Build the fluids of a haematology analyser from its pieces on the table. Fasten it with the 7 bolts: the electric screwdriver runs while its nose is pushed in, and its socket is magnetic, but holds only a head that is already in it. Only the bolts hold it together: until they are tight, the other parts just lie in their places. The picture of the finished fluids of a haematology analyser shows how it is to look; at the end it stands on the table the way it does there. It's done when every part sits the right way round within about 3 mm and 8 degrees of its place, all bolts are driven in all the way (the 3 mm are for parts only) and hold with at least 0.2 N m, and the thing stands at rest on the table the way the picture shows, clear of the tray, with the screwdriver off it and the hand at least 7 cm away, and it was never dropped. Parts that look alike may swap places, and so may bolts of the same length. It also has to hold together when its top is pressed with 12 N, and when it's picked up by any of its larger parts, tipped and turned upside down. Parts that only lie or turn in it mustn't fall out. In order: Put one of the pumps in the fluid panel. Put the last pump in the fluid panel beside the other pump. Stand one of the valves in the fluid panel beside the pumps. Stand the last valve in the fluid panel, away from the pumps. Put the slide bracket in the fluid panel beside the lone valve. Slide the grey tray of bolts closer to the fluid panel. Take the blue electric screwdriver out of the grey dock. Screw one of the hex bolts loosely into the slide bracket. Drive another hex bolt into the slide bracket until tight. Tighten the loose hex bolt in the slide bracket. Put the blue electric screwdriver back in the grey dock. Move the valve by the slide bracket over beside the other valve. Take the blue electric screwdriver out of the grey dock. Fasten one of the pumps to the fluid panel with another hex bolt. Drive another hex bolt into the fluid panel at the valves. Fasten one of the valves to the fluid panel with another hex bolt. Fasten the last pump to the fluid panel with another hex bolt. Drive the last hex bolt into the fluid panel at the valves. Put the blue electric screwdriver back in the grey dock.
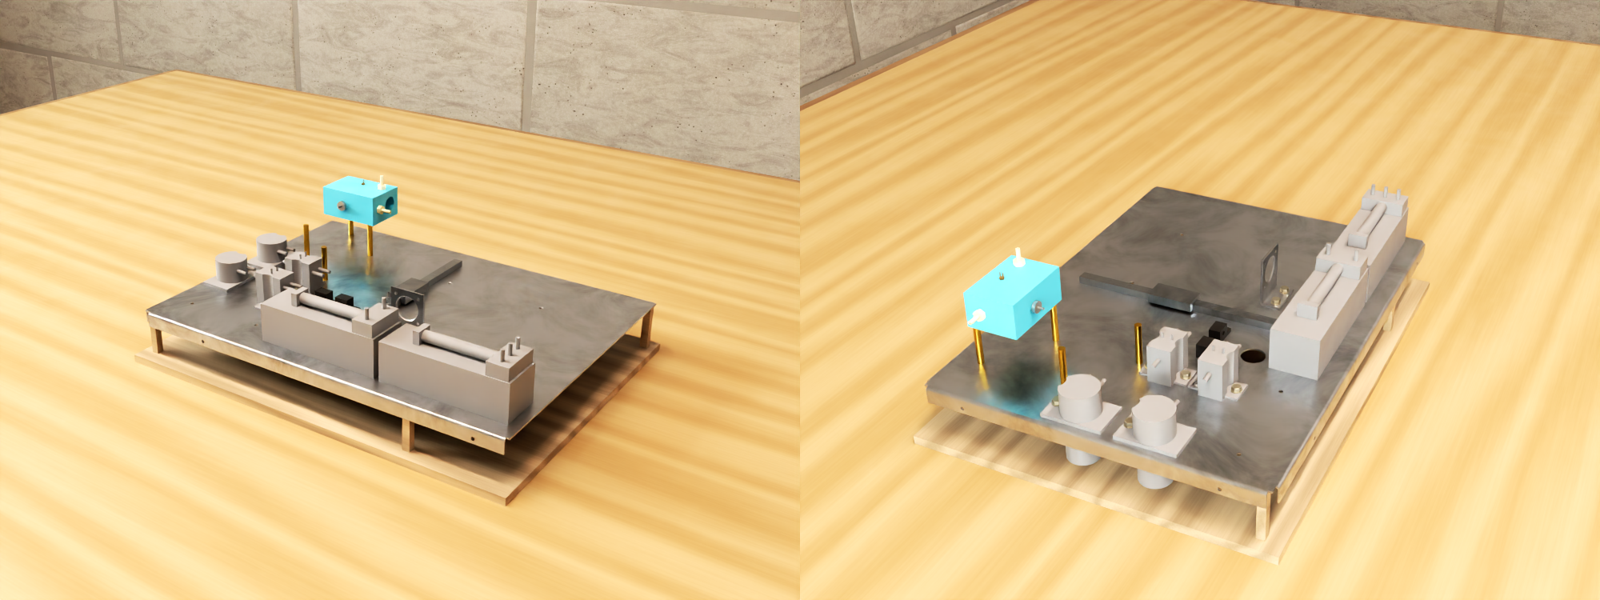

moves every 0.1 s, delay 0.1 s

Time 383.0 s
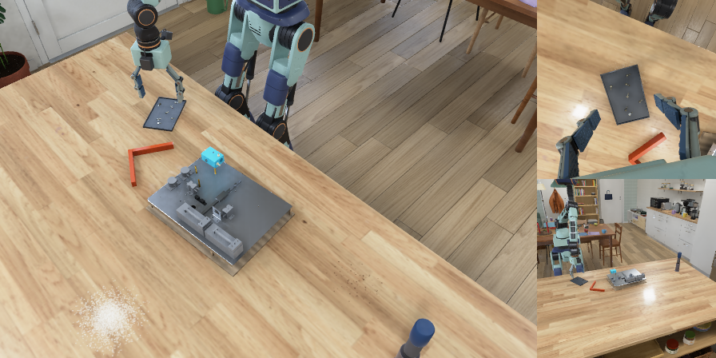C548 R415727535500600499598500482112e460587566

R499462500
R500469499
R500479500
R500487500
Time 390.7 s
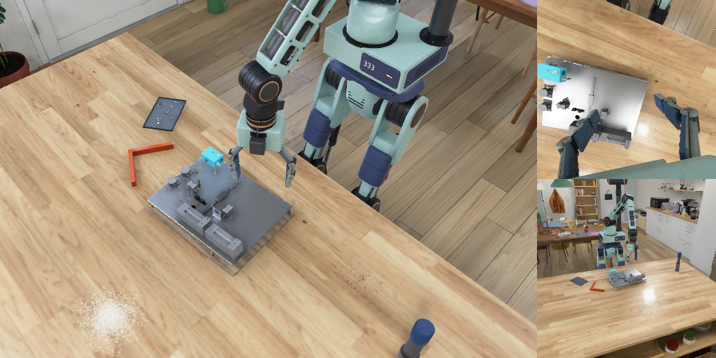C548 R496711433501600499598499483115e546579470

R509500486497496497500
R515500479495494496487
R520501472493491494500
R524501467491490493496
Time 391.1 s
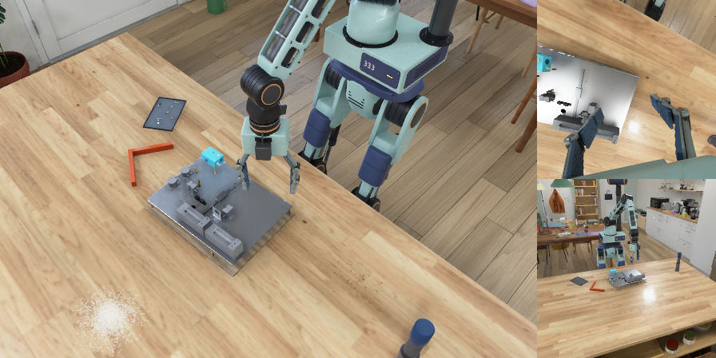C548 R503712424508599492599492492101e543579471

R526502464489489493500
R527501461488488493491
R527501460488488492500e486509498
R527501461488489493493
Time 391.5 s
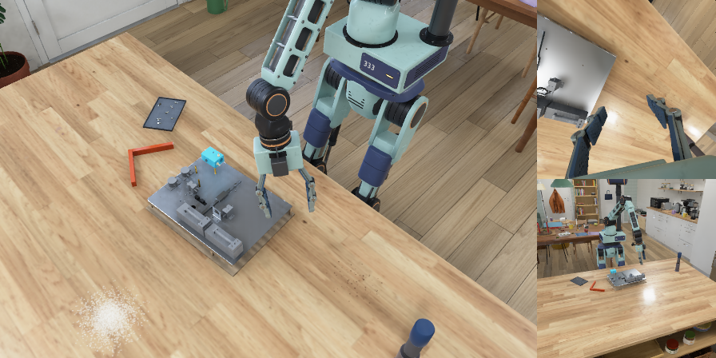C548 R513712410519596481598483509085e539581471

R528501460487489494500
R528501461486489494495
R527501462486490494500
R527501463486490494496
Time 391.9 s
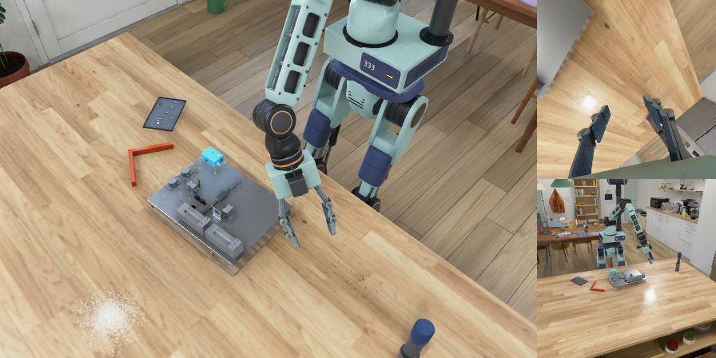C548 R525712393532589468593477529074e533586469

R527501462485490495500
R526501461485490496490e484523494
R526501461485491496500
R527500461484492496500
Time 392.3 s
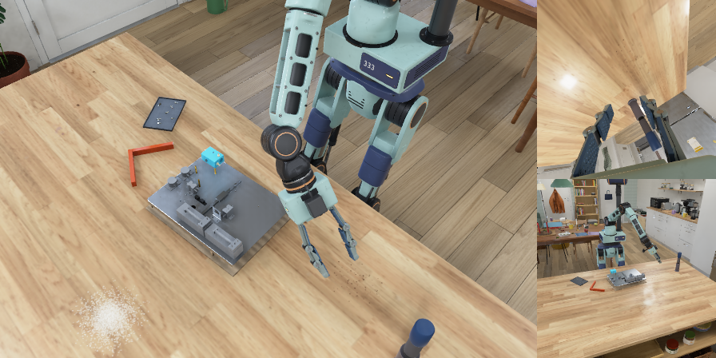C548 R539713374545577455584480550058e524598466

R527500461484492496500
R527501462484492497500e490533490
R526501462484493497500
R526501464484493497500
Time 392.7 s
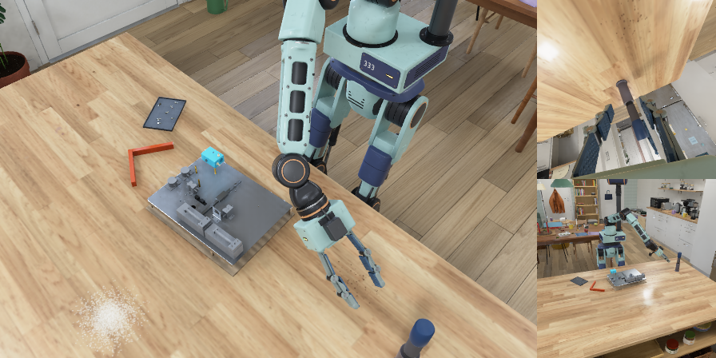C548 R551712357555562445577489563058e520612462

R522501469486495498500
R518501475488496499500
R513501482491497499500
R508502489495499499500
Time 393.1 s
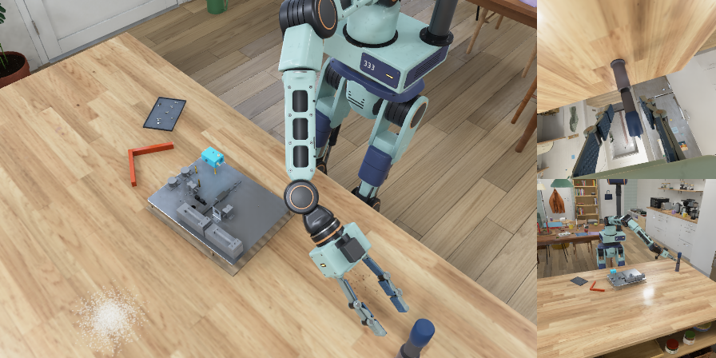C548 R559712346561551439572498570058e520624459

hold
R501501499499500500500
hold
hold
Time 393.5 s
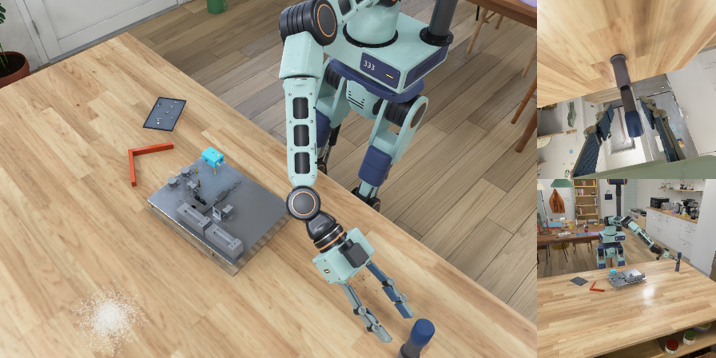C548 R560713344561550438571500570058e520626458

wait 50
R501500499
R503502498
R506505495
R509509491
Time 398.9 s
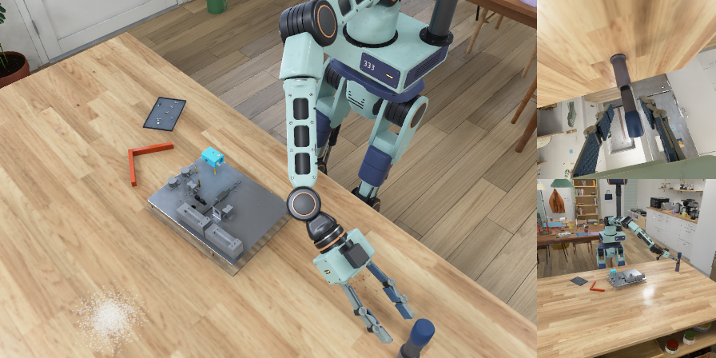C548 R560713344561550438572500570058e521627457

R513511488
R515512487
R514511488500500500489
R510509490
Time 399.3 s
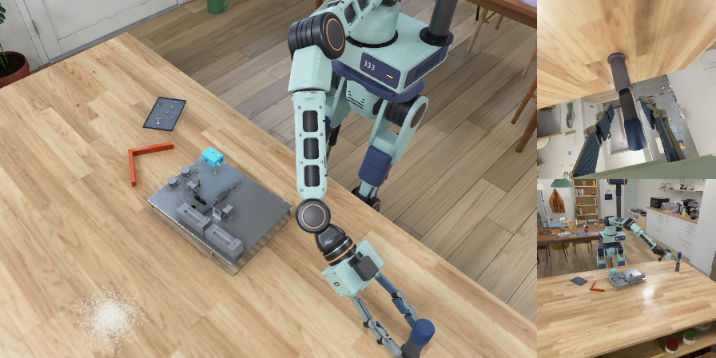C548 R566718339561550438571499570058e527634453

R507506492500501500487
R505504494
R503502497
R501501499
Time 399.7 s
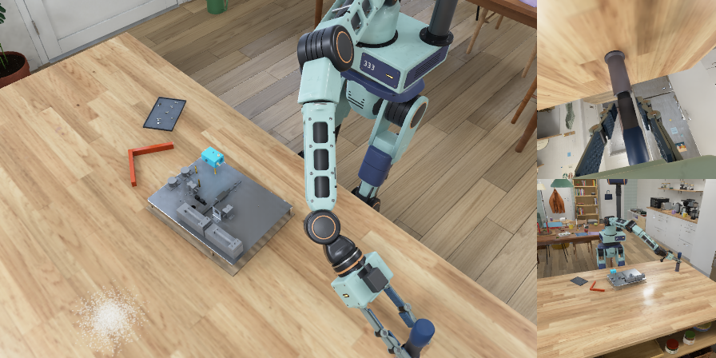C548 R569721336561550438571499570044e530637452

hold
hold
R500500500500500500460
R500500500500500500460
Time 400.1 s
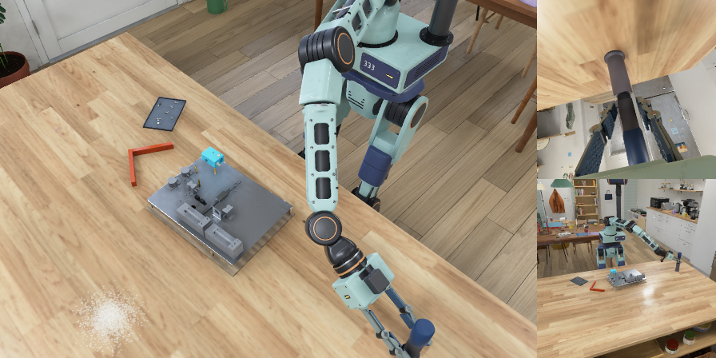C548 R569721335561550438572499570038e530637452

R500500500500500500462
hold
hold
hold
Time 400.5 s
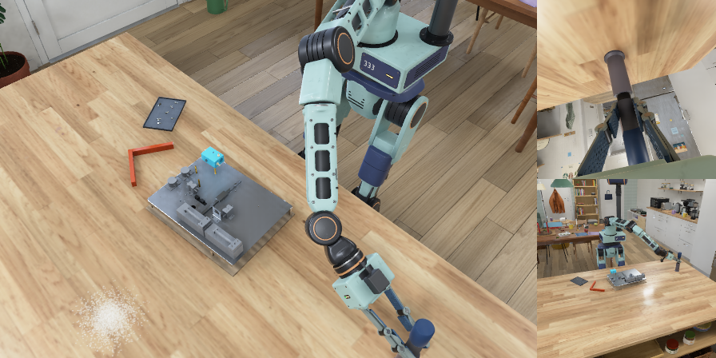C548 R569721335561550438572499570029e530637452

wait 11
R500498500
R500495500
R500488500
R500480500
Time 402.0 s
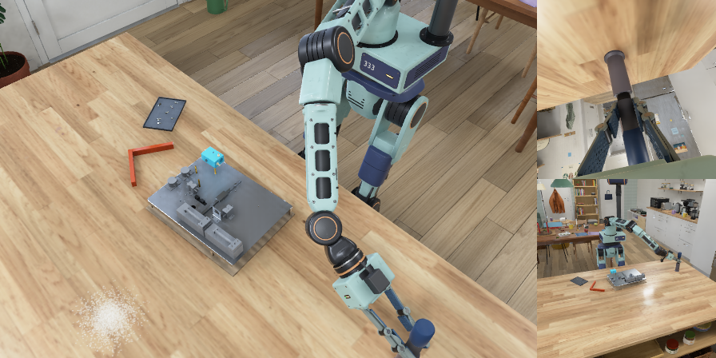C548 R569720335561550438572499570029e529637452

R499473500
R499469500e502475502
R499466500
R501467501
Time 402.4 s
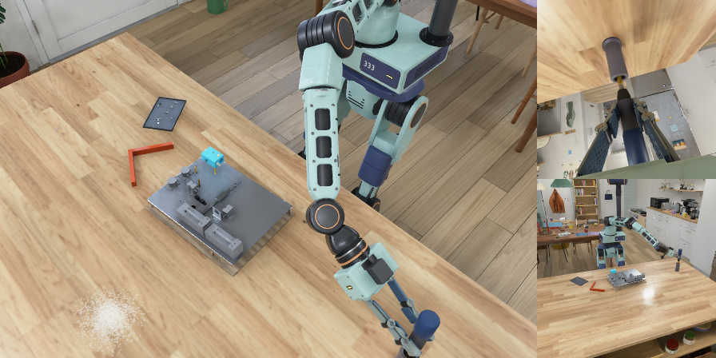C548 R569708335561550438572500570029e529625453

R499469500
R499474500
R500481500
R500487500
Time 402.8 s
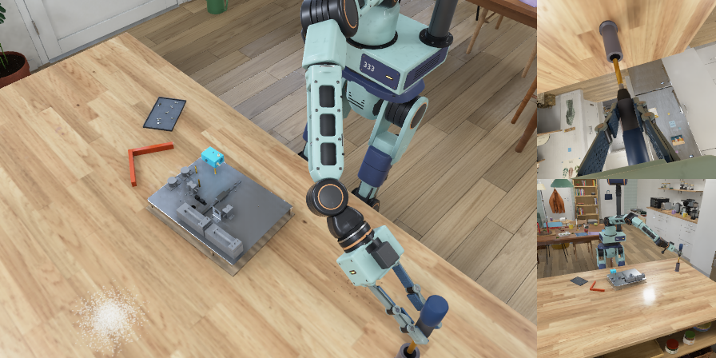C548 R569696335561550438572499570029e530617455

R500492500
hold
hold
hold
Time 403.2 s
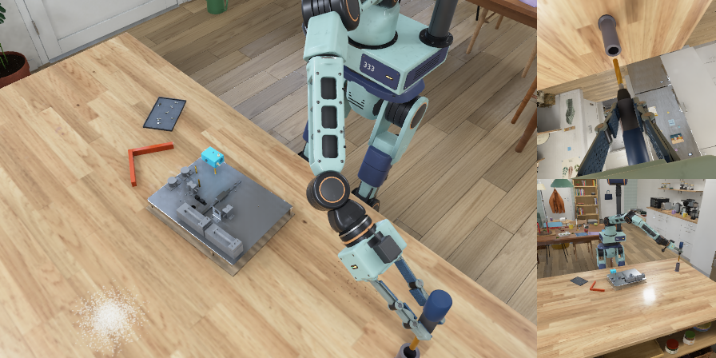C548 R569693335561550438572499570029e530616455

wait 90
R500497500
R500494500
R500489500
R500484501
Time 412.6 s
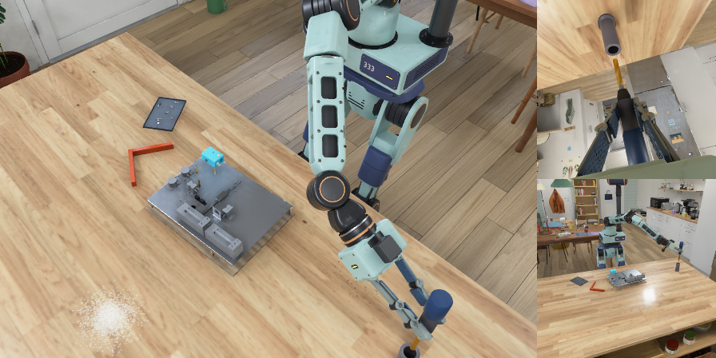C548 R569692335561550438572499570029e530614456

R500483501
R500487500
R500493500
hold
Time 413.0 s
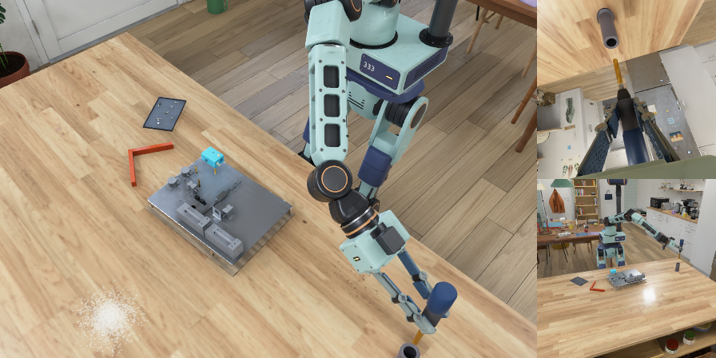C548 R569686335561550438572499570029e531611456

R500498500
hold
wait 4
B500499500
B500496500
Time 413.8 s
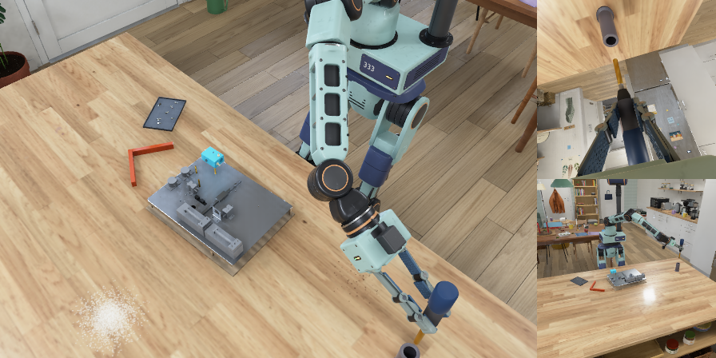C548 R569686335561550438572499570029e531611457

B500491500
B500486500
B500482500
B500479500
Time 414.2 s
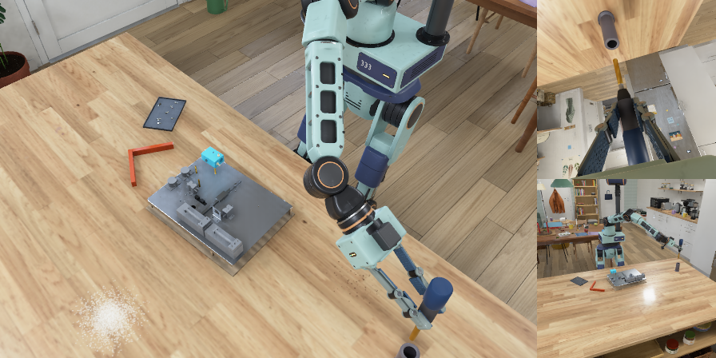C548 R566686338561550438572499570029e527611461

B500475500
B500472499
B500469499
B500467500
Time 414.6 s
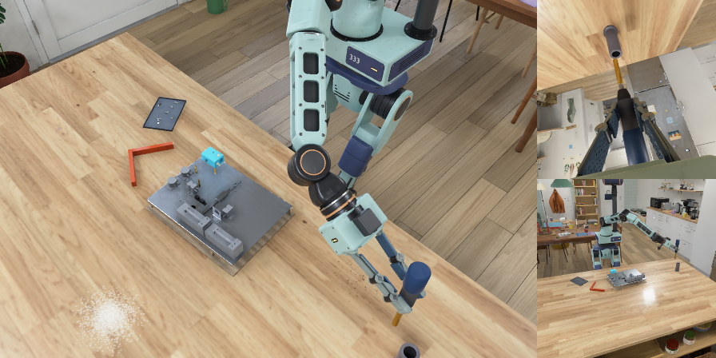C548 R558686347561550438572499570029e518611469

B500465500
B500463500
B500462500
B500462500
